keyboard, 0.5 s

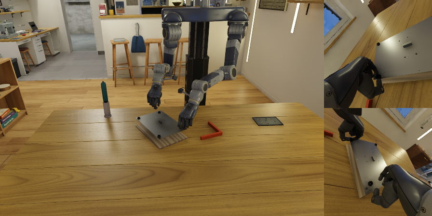R -38 589 1191, -2 100 -4, -27 -4 -96, 14, tips 17 26 106, 17 68 107, 7 43 74, -10 40 66, -21 39 60. L 108 621 1010, -3 100 -5, 60 6 80, 8, tips 17 -30 106, 18 -62 108, 7 -44 74, -10 -40 66, -21 -39 59. Base. Camera 677, -1 44 90, 100 2 0

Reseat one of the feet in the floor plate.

R> x1 L> x6 thumb 1 -3 -1 index 2 3 -1
